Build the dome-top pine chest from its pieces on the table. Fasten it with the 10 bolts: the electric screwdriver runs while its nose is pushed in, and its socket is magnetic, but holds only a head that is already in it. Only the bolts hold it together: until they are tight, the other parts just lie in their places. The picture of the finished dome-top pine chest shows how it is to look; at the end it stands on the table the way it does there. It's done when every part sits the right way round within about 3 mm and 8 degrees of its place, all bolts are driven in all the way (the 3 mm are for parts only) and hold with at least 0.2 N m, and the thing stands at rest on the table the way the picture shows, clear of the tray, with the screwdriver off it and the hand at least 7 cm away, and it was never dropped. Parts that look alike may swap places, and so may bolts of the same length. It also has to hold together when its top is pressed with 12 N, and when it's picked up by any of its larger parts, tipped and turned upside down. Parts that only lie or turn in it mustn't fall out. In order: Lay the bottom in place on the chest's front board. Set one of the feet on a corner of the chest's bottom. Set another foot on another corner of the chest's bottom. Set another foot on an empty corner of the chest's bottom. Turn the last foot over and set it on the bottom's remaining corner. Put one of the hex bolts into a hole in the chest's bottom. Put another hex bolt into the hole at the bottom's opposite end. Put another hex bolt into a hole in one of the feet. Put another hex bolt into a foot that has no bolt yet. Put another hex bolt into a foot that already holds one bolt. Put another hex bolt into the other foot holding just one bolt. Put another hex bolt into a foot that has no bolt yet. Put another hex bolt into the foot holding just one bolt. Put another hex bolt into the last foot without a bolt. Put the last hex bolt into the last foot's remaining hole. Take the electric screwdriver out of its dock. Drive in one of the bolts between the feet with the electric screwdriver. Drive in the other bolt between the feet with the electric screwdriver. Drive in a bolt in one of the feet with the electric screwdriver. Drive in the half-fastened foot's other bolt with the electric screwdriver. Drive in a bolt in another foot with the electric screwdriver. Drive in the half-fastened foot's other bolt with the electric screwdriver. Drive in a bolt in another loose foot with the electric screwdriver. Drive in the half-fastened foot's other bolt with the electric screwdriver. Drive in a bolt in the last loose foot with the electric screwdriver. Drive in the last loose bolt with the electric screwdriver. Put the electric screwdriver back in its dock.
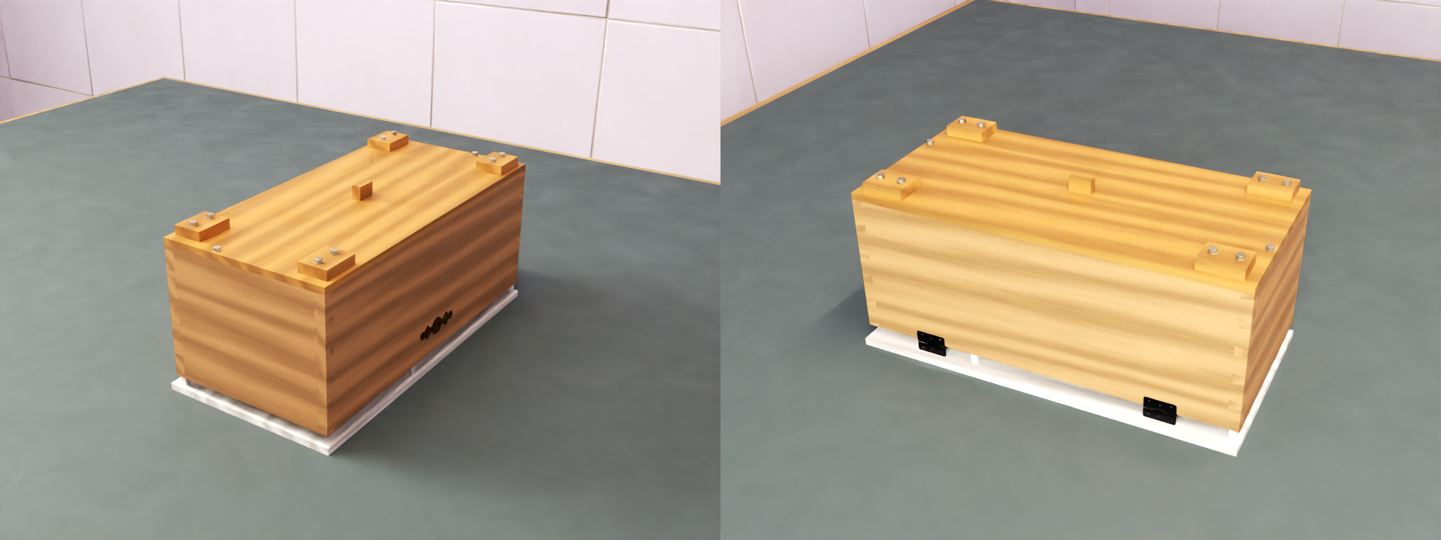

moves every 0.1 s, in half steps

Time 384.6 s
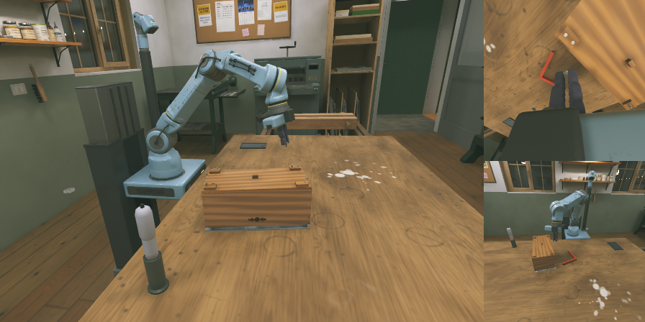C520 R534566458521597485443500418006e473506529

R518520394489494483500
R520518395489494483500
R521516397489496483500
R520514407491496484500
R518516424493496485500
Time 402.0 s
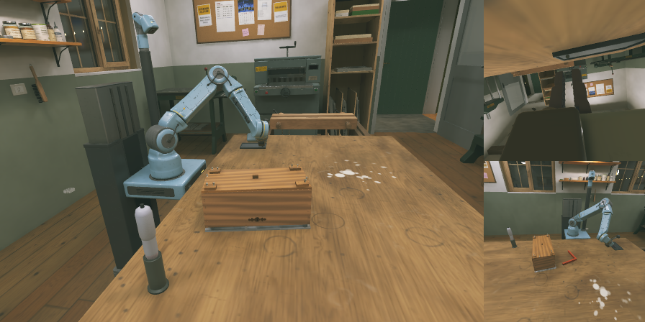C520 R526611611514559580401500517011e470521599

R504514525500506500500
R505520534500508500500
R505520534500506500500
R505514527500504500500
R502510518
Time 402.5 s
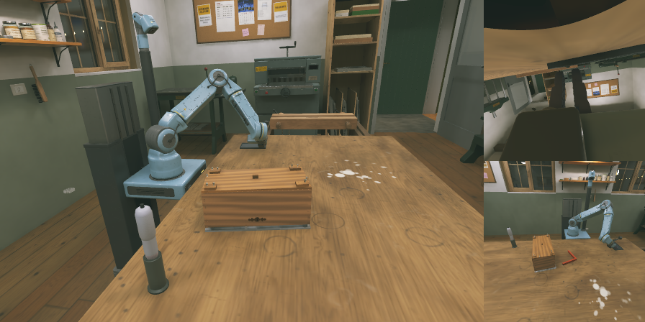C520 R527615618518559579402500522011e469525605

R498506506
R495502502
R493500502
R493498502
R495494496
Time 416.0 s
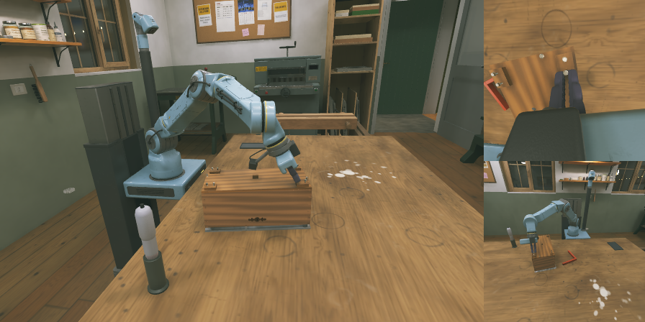C520 R536582424547588498497499400006e469521492

hold
hold
hold
hold
hold
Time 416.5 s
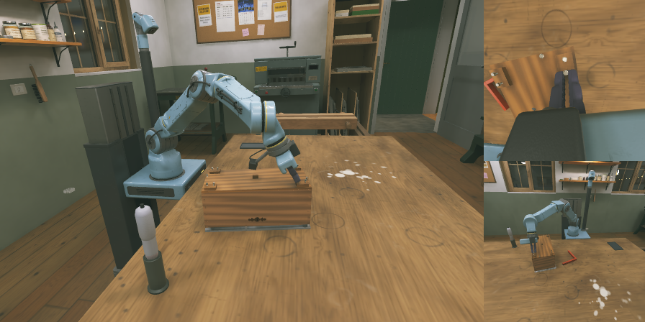C520 R536582424547588498497500400006e469521492

hold
hold
hold
hold
R499504502
R499504502500498500505
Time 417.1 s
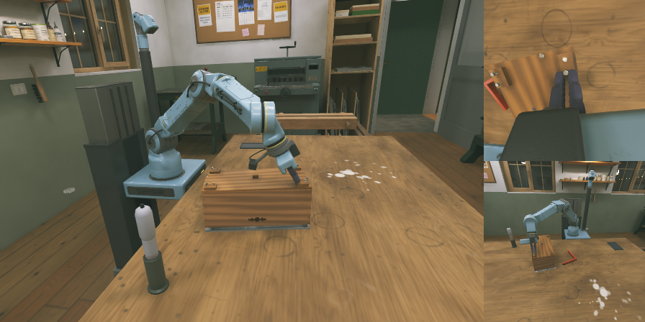C520 R536582424547588498498499400006e469521492

hold
R500502500
hold
hold
R499500502
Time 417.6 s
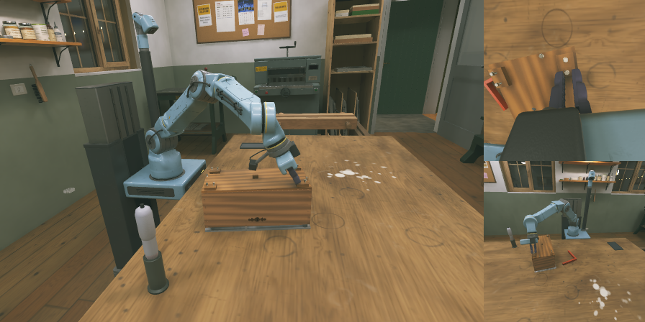C520 R536582424547588499498500400011e469521492

R499494502
R499478502
R489462502501502503500
R462454512501504509500
R436452520501506515500e480450538
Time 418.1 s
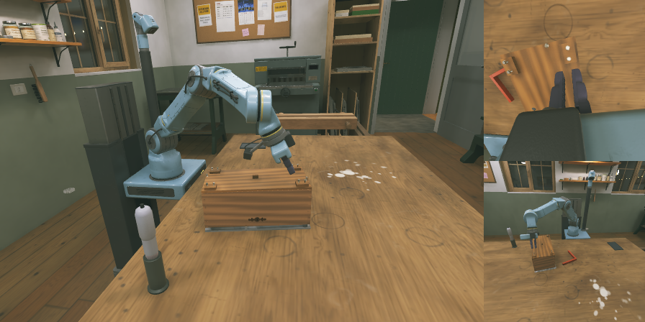C520 R531574426543590498496500400011e467517495

R420456527500506517500
R415460530502506520536
R412460528502506520500
R416460528502506520500
R423460526502506518500
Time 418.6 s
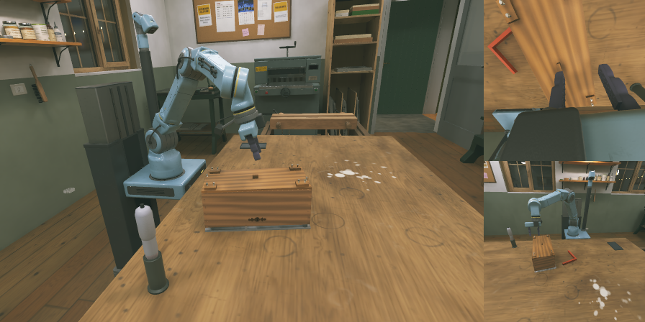C520 R508562434527596497490500401047e458502506

R437468522503506516500
R455478518502504511500
R473486512501502509500
hold
R497500501
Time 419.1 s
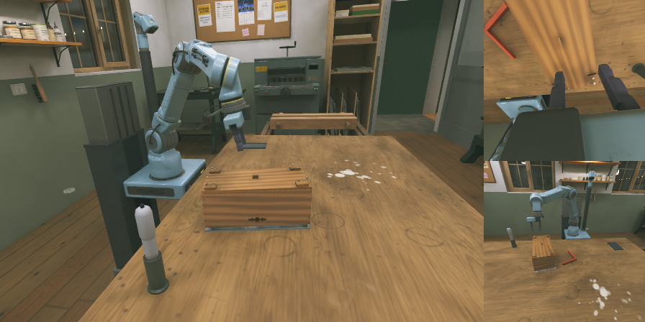C520 R499558437519598497487500401047e453497511

hold
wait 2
B500497500
B500490500
B500479500
B500468500
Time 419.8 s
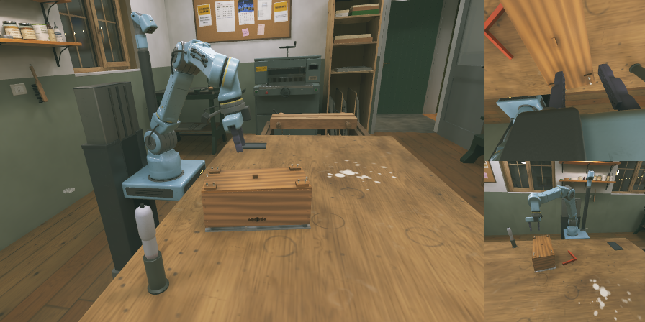C520 R498558433519598497487500401047e453497507

B500458500
B500450499
B500443499
B500439499
B500437500
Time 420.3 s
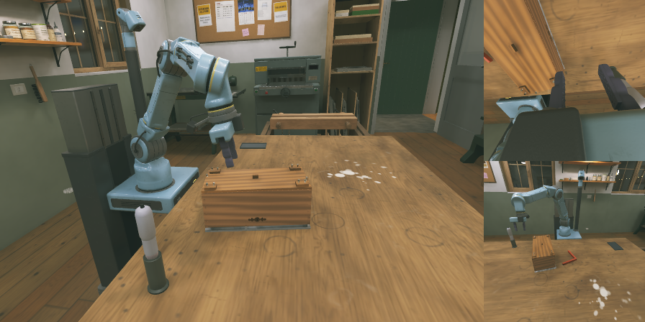C520 R493558405519598497487500401047e447497479

B500437500
B499439500
B499443499
B501449499
B501456500
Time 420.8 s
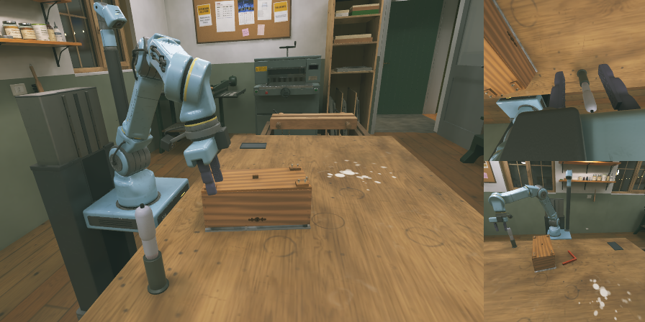C520 R486558375519598497487500401047e441497447

B499464500
B499475500
B501486500
hold
hold
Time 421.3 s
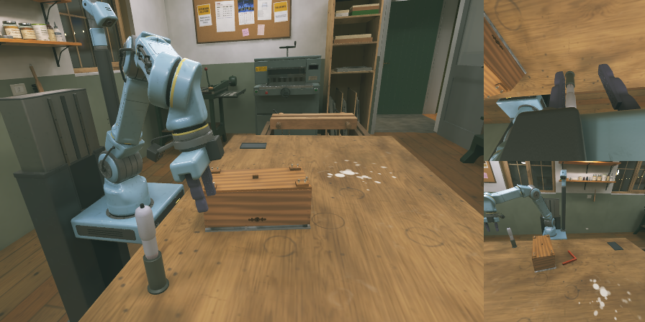C520 R484558361519598497487500401047e438497435

hold
hold
hold
hold
hold
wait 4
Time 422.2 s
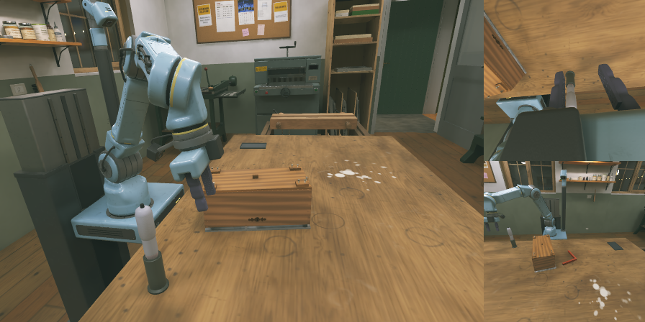C520 R484558361519598497487500401047e438497435

R488500504499500502500
R470500513501502504500
R445500523502504507500
R422502530502504511500
R410500534504504514500
